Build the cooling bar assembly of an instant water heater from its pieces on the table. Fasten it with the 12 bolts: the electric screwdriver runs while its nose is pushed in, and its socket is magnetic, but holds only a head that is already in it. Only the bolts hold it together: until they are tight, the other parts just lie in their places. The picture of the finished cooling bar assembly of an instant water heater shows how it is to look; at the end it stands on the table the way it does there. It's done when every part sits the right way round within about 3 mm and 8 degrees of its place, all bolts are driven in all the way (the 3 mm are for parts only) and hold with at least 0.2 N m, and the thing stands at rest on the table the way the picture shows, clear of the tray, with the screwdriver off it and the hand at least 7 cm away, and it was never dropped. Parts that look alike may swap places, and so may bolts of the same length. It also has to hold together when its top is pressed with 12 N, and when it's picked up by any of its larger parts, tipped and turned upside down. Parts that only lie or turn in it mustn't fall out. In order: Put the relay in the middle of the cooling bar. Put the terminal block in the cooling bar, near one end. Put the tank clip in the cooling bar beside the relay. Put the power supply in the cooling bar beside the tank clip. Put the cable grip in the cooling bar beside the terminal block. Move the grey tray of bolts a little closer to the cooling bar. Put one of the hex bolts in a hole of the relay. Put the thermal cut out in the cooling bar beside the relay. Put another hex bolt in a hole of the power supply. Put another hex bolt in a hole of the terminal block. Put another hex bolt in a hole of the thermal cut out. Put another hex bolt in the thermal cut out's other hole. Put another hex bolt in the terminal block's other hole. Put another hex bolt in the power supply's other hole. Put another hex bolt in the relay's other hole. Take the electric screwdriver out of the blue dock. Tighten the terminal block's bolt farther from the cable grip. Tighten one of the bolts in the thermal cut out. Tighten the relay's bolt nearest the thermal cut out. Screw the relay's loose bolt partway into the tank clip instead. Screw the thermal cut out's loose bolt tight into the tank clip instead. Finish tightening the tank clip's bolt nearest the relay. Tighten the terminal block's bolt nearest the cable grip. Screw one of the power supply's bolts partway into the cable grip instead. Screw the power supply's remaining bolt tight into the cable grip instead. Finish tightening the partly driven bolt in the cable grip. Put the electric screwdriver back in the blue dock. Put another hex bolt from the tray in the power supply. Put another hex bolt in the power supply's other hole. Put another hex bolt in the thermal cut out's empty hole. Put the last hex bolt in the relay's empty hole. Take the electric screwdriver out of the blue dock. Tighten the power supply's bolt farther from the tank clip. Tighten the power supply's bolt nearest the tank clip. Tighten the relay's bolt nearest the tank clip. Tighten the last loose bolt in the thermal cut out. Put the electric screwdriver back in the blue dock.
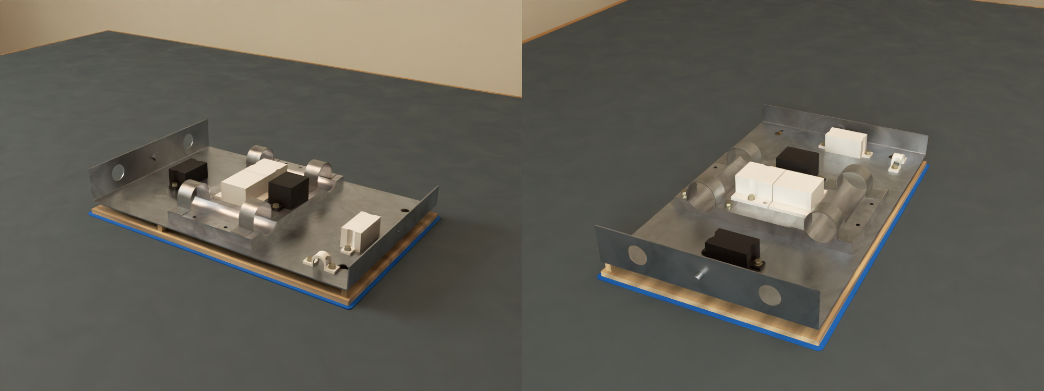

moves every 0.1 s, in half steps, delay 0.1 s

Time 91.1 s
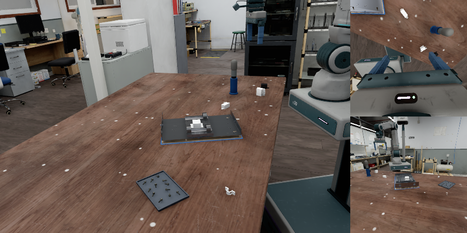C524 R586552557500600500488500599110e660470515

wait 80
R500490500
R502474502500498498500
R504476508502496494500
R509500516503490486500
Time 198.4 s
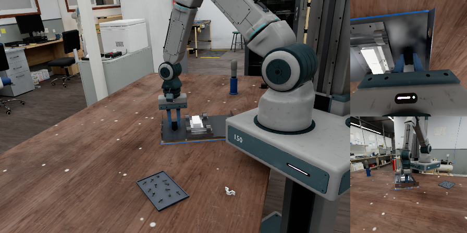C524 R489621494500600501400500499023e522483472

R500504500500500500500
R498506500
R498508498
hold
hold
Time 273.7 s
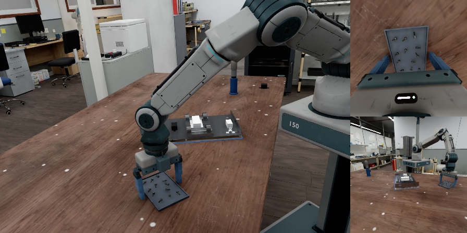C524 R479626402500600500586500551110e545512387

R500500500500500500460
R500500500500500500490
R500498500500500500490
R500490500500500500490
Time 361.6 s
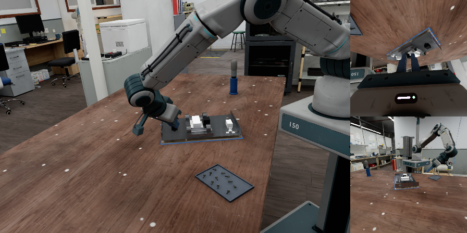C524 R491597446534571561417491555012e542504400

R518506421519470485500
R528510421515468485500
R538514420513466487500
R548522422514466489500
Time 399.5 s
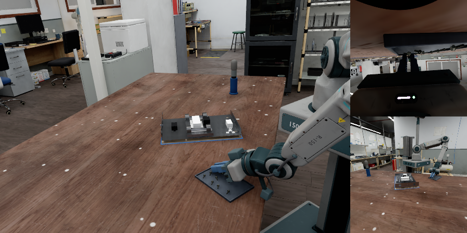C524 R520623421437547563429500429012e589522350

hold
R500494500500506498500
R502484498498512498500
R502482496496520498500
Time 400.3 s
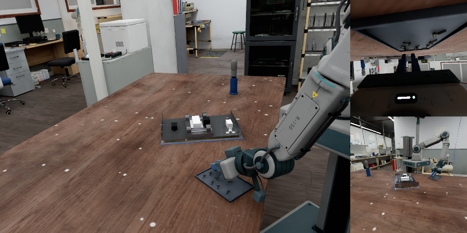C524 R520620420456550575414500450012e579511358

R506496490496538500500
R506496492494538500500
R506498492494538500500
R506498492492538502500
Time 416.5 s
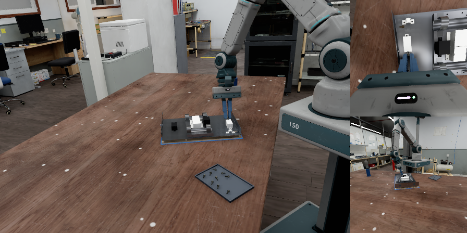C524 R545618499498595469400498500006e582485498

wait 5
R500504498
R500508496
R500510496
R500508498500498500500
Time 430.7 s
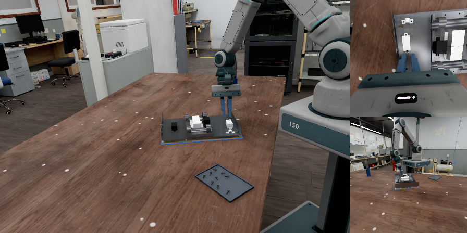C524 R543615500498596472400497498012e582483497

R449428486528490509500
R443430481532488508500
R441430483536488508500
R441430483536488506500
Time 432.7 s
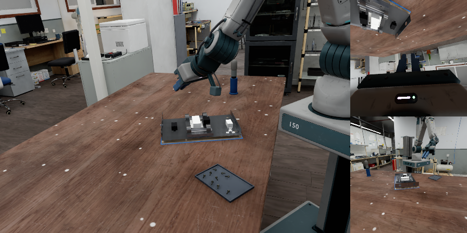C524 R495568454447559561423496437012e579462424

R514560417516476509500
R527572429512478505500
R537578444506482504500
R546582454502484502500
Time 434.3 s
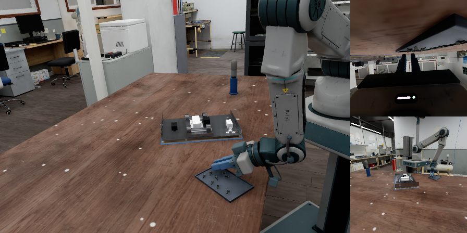C524 R519621421422547542453500412012e552508382

hold
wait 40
R500500500500502500500
R500500502500512500500
R500500502500522498500
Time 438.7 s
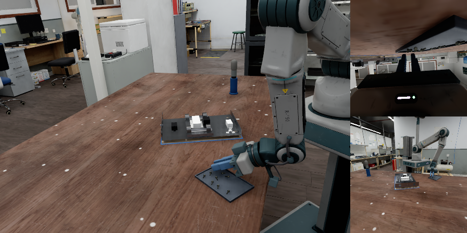C524 R519621421422547542452500412012e551508382

R500500500500528498500
R502502500500530500500
R502504500500524500500
R502506500500516500500
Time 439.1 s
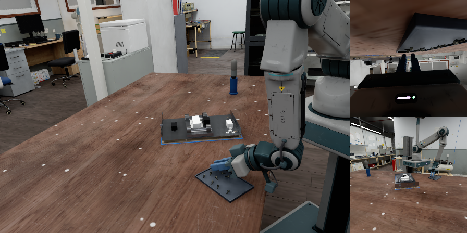C524 R519622421432547556437500422012e552507382

R502506502
R500508500
R500508500
R500506500
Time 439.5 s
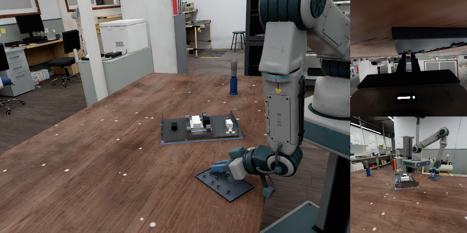C524 R520623421436547560432500427012e552508382

hold
hold
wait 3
R500500500500500500497
hold
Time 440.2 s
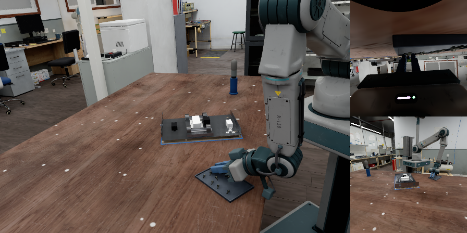C524 R520624421436547560432500427012e551509382

R500500500500500500497
hold
hold
R500488500
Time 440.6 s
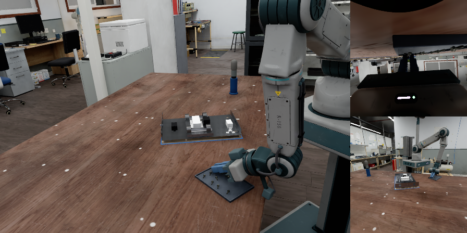C524 R520624421436547560432500427006e552509382

R500476500
R500474500
R500480500
R498488500
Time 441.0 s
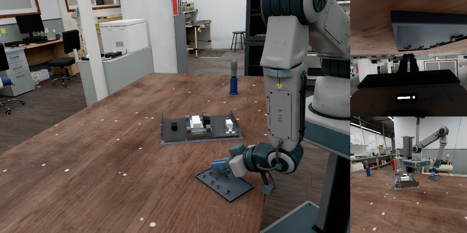C524 R520620421435547560432500427006e553505383

hold
hold
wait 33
R500498502
R494482506500504500500
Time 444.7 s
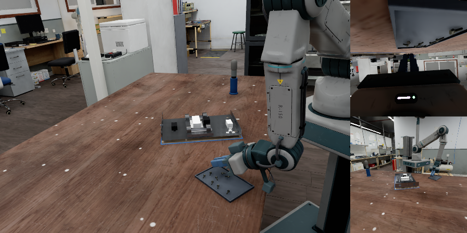C524 R519618421436547560432500427006e554503383

R487466517500506500500
R468460540500514500500
R451460562498520500500
R444462579496524498500
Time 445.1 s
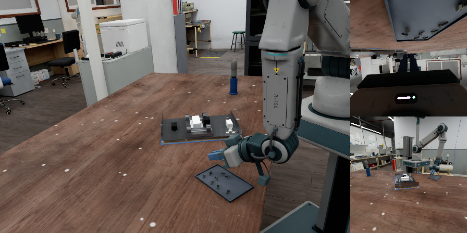C524 R516613425439547564428500431006e554497388

R448466589494524496500
R458472594488524495500e486462583
R473478599482522493500
R485488603476520491500
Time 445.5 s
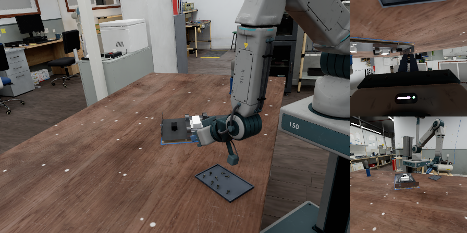C524 R505606443452552571417499445006e551489403

R495496602471520489500
R501498602469520487500
R505500600467520486500
R509500596467518486500
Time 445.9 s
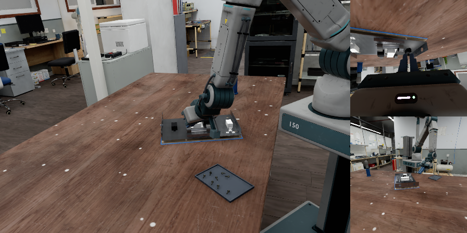C524 R503604465467569565409496458006e552481423

R510500588467518488500
R514502575465516490500
R517504561464514492500
R520504549464512494500
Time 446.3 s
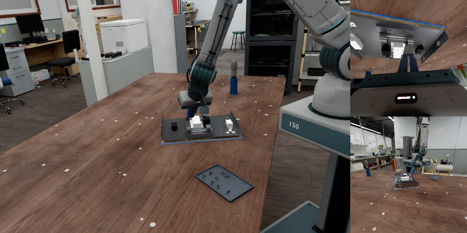C524 R506605483482585549404497472006e555477441

R526504541464510496500
R528504535462508498500
R527504531460508498500
R527506527460510498500
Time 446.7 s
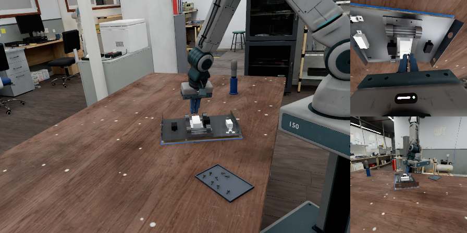C524 R510605492488596526402493481006e563475466

R529508523462510498500
R529508521462508498500
R529508523460508496500
R529514523462508496500
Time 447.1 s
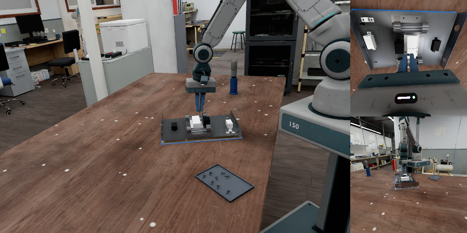C524 R516607498491600500401491490006e576480489

R525520519466508496500
R519528511474506497500
R512530507482504499500
R508530504490502498500
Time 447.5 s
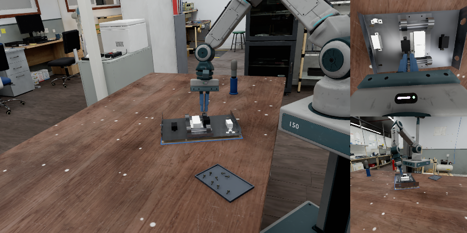C524 R521610502493597476400492498006e586490506

R504524500
R502514500
R500504500500500500500
hold
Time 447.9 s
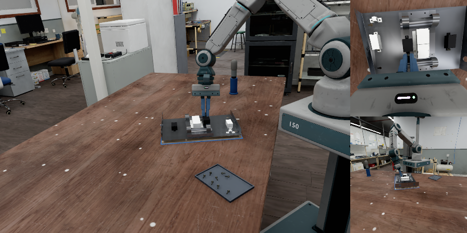C524 R522615503493596471400493499006e586495510

R500500500
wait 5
R500504498
R500508498
R498510498
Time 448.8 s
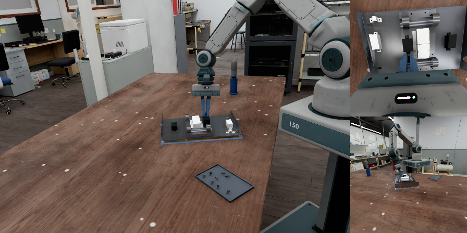C524 R522616502493596471400493499006e585495510

R498506500
R500504500
hold
R500502500
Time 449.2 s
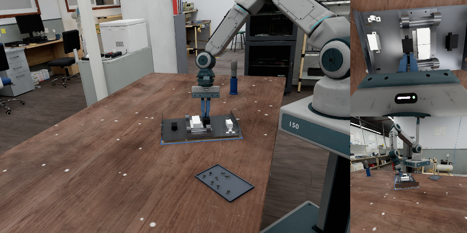C524 R522617502493596471400493499006e585496510

hold
R498502500
hold
R500504500
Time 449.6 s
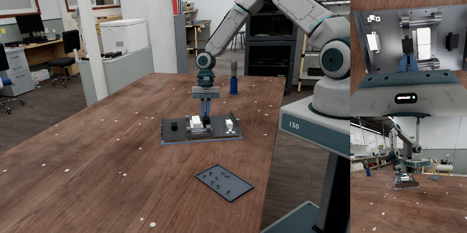C524 R522618502493596471400493499006e585497510

R500504500
R500506500
hold
R500504500
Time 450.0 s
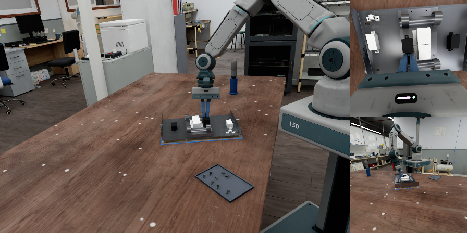C524 R522619502493596471400493499006e584497511

R502504500
R500504498
hold
R500504498
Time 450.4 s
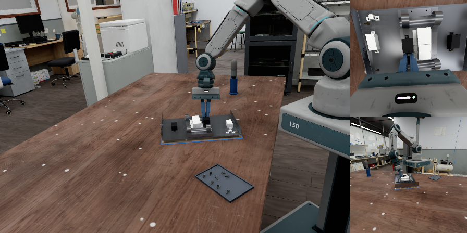C524 R522619502493596471400493499006e584497511

R502504498
R504504500
hold
R500502502
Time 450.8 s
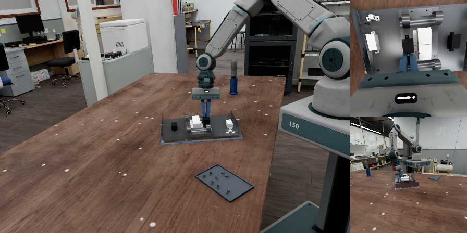C524 R522619502493596471400493499006e584497511

hold
hold
R496502502
R496502500
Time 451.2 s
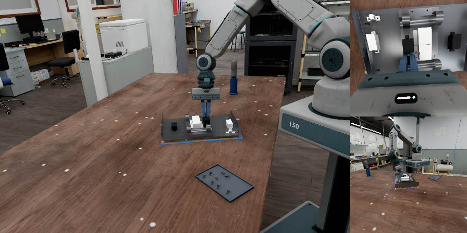C524 R522619502493595471400493499006e584498511

hold
hold
hold
hold
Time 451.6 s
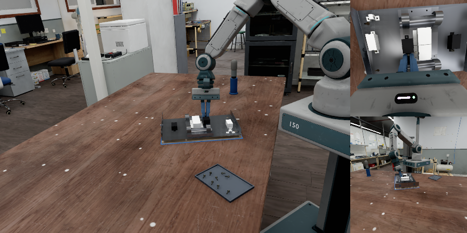C524 R522619502494596471400493499006e584498511

R500502502
hold
hold
hold
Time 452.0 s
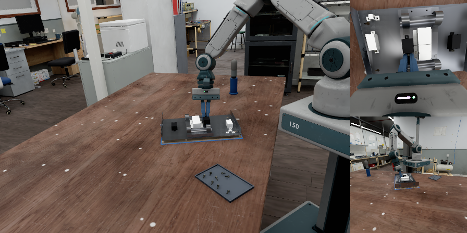C524 R522619502493596471400493499006e584498511

hold
hold
hold
hold
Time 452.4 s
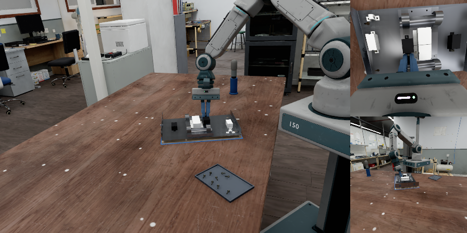C524 R522619502493595471400493499006e584498511

hold
hold
hold
hold
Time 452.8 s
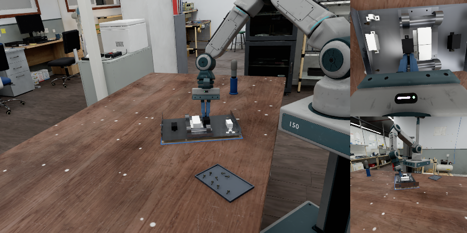C524 R522619502493595471400493499006e584498511

hold
hold
hold
hold
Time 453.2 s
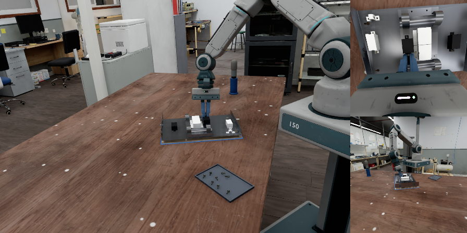C524 R522619502493595471400493499006e584498511

hold
hold
hold
hold
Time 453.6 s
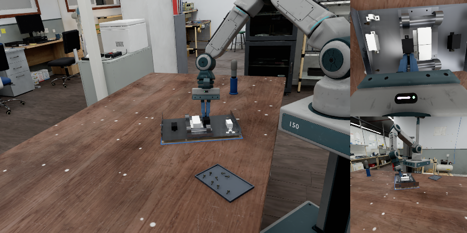C524 R522619502493595471400493499006e584498511

hold
hold
hold
hold
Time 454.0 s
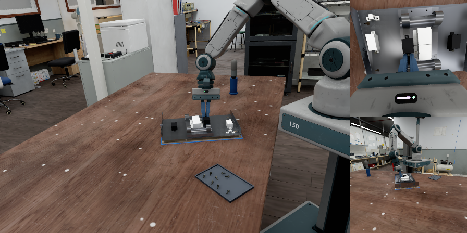C524 R522619502493595471400493499006e584498511

hold
hold
hold
hold
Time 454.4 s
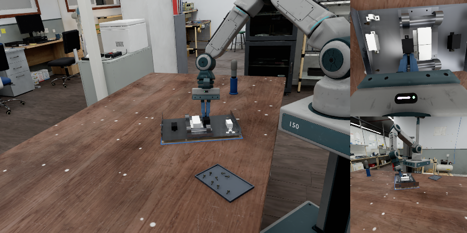C524 R522619502493595471400493499006e584498511

hold
R500500502
hold
hold
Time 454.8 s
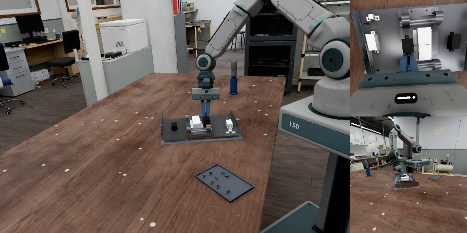C524 R522619502493595471400493499006e584498511

hold
hold
hold
hold
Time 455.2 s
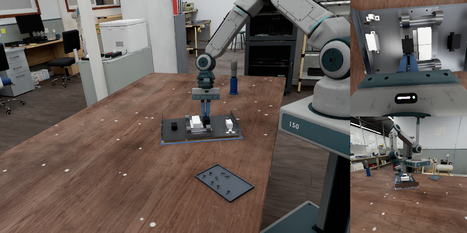C524 R522619502493595471400493499006e584498511

R500500502500500500504
hold
R500494500
R502476502502502500500
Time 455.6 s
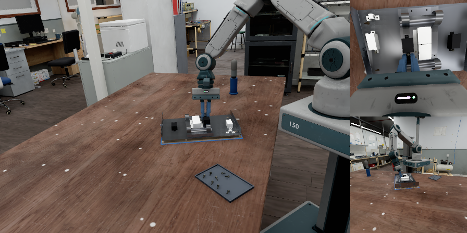C524 R522619503493595471400493499010e584498511

R502458500506506498500
R503446488512512495500
R501446472518518493500
R500454458524524493500
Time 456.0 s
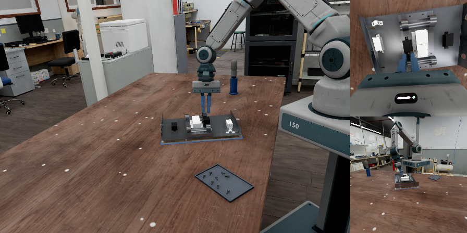C524 R523610501494597477400495505010e585490506

R500462450526528493505
R501466446526528493500
R503470446524528491497
R503474444521528487500
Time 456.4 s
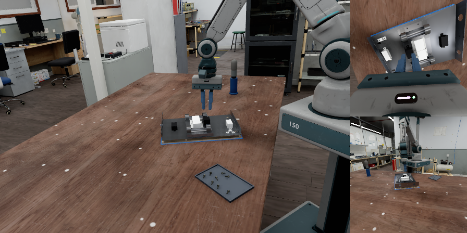C524 R523602490496600496403497524015e579476485

R501480442519530483500
R499486442517530481500
R499490442517528479500e463500446
R501496444515528477500
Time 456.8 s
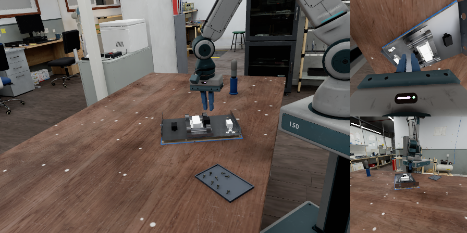C524 R523598478509599510411504545012e572470467

R503500444515528477500
R501502444515528477500
R499500446515526477500
R499500446515526477500
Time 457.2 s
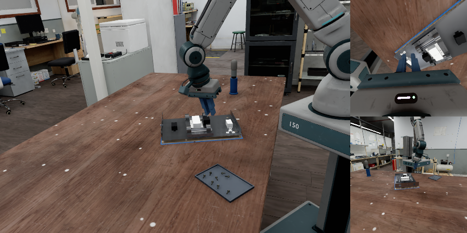C524 R524598466528595517423511563012e563473458

R499500446517526479500
R501500446519524479500
R503500446521524479500
R505500446523524479500
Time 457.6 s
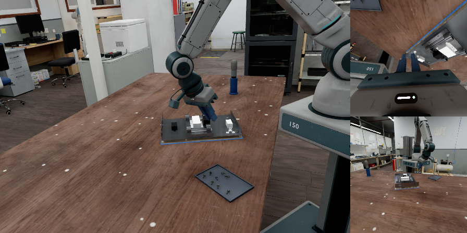C524 R524598455546586522438513577012e554479450

R505502444523524479500
R503504440521524479500
R503508440521522479500
R505516438521522479500
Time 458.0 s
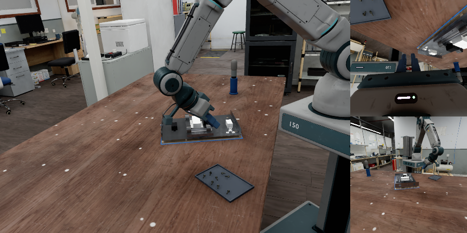C524 R525598442562574526454507589012e545487440

R505526432521524477500
R503540428517524475500
R500554426511524475500
R501560430507524478500
